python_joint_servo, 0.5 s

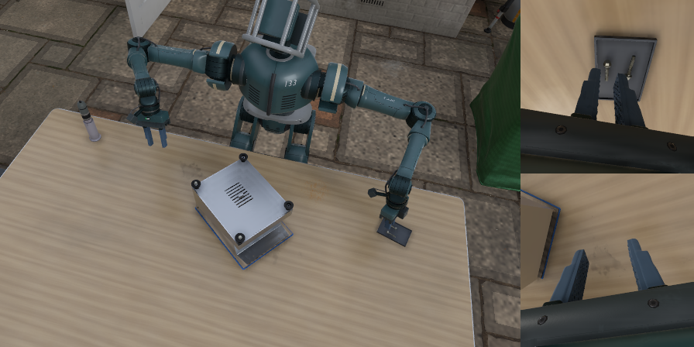R joints 119 93 -104 125 -84 81 38, 377 -358 206, 32 18 -93, -5 -98 -21, 46. L joints 67 86 -76 99 -103 78 76, 398 522 65, 8 15 -98, -88 48 0, 17. Torso joints 315. Base. Camera 1210 154 1332, -58 -9 -81, -23 97 6
right.servo_j([2.078, 1.624, -1.811, 2.186, -1.460, 1.421, 0.660])
right.gripper.move(0.046)
left.servo_j([1.166, 1.507, -1.333, 1.736, -1.797, 1.367, 1.328])
left.gripper.move(0.017)
torso.move(0.315)
base.move(0.000, 0.000, 0.000)

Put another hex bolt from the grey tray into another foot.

left.servo_j([1.115, 1.488, -1.362, 1.709, -1.818, 1.291, 1.353])
